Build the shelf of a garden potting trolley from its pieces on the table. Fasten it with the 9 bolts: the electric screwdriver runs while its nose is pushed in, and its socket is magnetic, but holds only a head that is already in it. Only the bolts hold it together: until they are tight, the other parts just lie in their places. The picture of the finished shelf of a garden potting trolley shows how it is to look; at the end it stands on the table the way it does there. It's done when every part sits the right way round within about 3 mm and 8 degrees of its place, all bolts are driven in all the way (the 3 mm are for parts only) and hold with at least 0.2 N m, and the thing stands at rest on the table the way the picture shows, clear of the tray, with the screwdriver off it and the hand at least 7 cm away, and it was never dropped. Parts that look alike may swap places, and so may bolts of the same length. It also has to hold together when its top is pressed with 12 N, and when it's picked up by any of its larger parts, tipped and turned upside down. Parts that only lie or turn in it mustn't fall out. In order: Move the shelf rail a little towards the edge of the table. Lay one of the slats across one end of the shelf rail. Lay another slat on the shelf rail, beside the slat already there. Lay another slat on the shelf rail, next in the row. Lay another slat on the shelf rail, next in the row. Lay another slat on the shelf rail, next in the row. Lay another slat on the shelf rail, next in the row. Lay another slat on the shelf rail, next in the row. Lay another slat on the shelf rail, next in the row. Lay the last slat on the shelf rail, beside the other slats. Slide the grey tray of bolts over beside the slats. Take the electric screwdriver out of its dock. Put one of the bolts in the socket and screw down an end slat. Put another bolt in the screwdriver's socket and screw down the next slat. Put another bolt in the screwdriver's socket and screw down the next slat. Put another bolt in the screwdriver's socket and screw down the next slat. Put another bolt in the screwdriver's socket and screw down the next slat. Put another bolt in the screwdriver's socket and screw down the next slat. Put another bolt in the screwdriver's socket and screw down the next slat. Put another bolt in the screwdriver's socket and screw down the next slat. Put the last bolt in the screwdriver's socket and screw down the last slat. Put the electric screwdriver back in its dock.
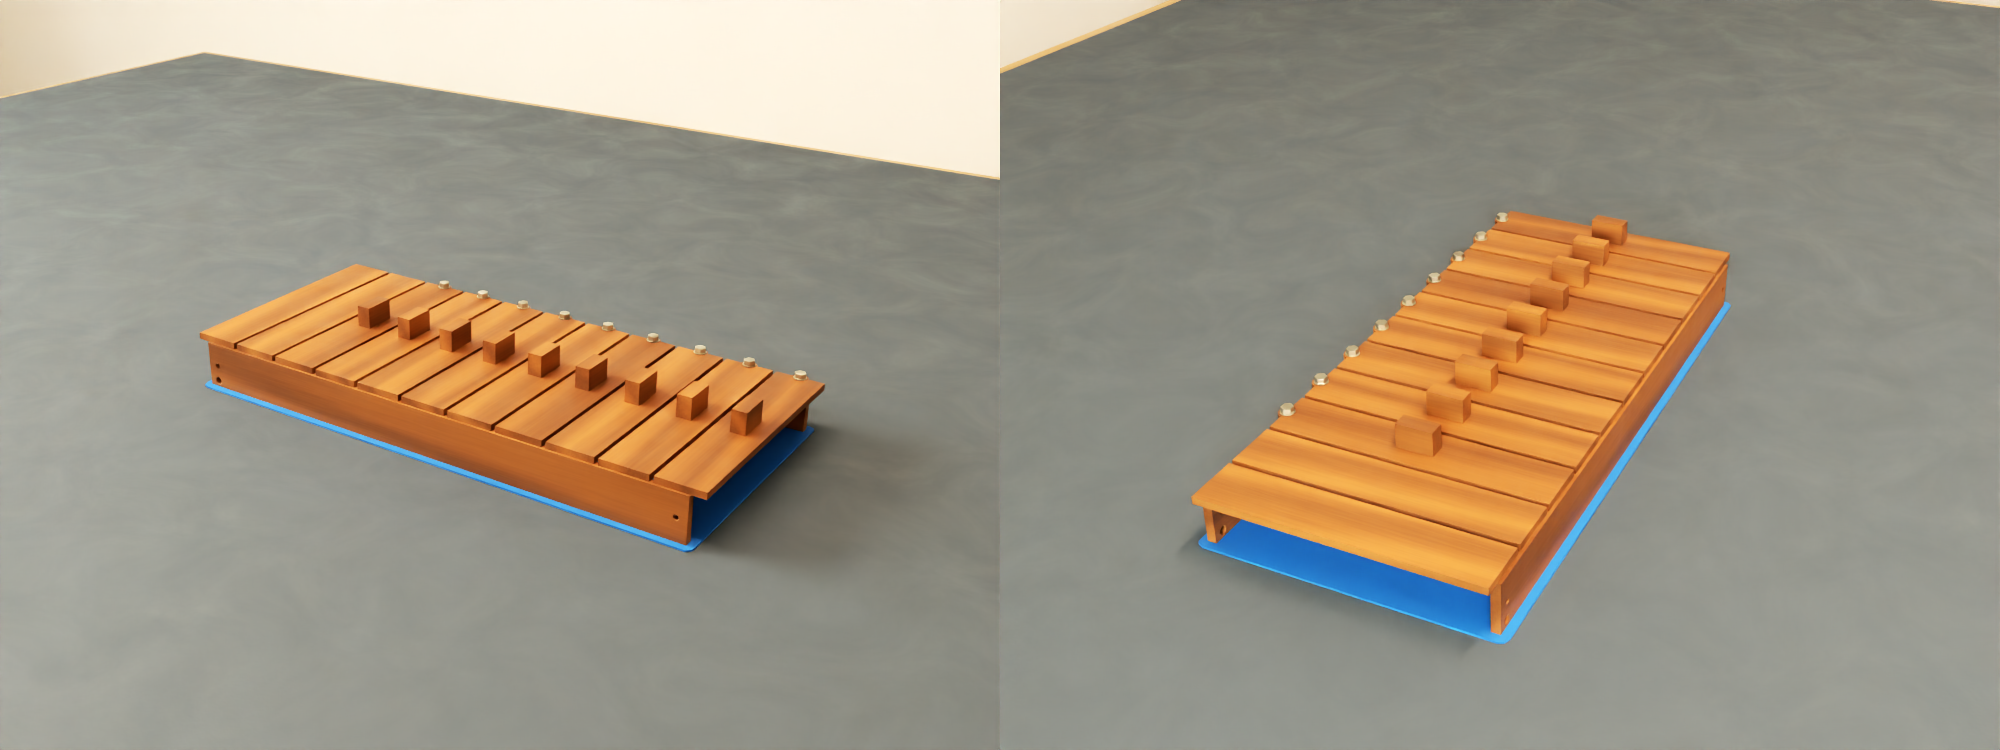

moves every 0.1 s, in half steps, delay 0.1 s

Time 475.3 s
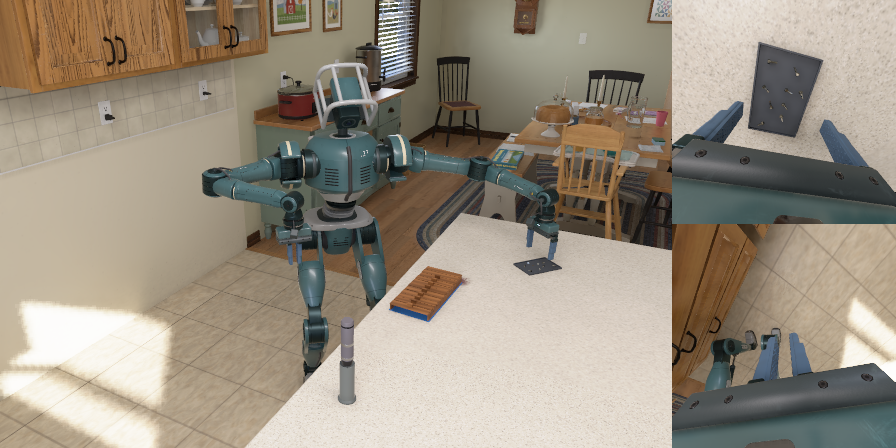C523 R463718680500600499405499468017e396657711 L689736732500600501464499593108e639670786

L497544495500502500500
L497532497
L500522498
L500514500
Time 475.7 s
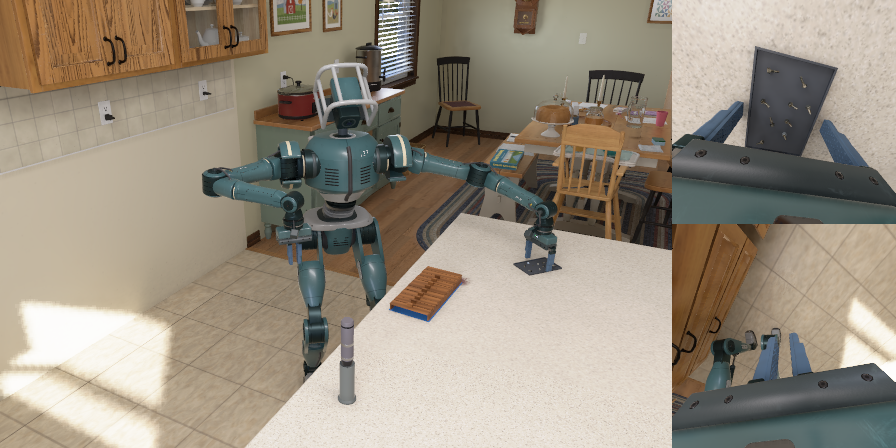C523 R464718680500600499405499468017e396657711 L689745731500600501465499594108e638674783

hold
hold
L500500500500500500472
hold
